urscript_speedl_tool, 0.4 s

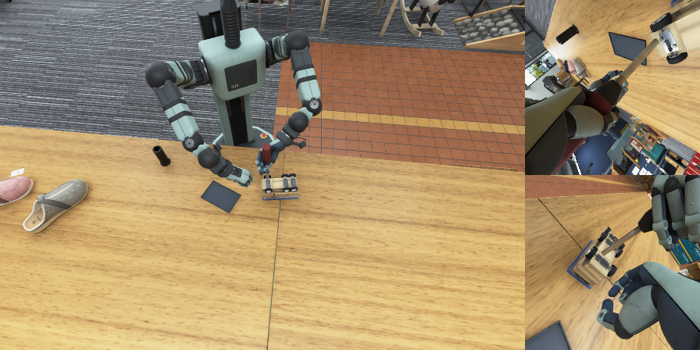R -88 855 447, 0 100 0, 99 0 -12, 0, tips 15 30 90, 15 49 91, 5 37 62, -8 34 55. L 8 755 436, -14 33 -93, 91 -33 -25, 0, tips 15 -54 98, 18 -64 105, 4 -33 102, -10 -49 102. Base. Camera 983, -1 87 49, 100 1 0

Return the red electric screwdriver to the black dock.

speedl(in_tool([0.000, 0.000, 0.000, 0.00, 0.00, 0.00]), a=5) # right
rq_move(255) # right
set_thumb([0.000, 0.000, 0.000]) # right
set_index([0.000, 0.000, 0.000]) # right
set_middle([0.000, 0.000, 0.000]) # right
set_ring([0.000, 0.000, 0.000]) # right
speedl(in_tool([-0.002, 0.000, -0.002, 0.00, 0.00, 0.00]), a=5) # left
rq_move(255) # left
set_thumb([0.000, 0.000, 0.000]) # left
set_index([0.000, 0.000, 0.000]) # left
set_middle([0.000, 0.000, 0.000]) # left
set_ring([0.000, 0.000, 0.000]) # left
set_base([0.000, 0.000, 0.000])
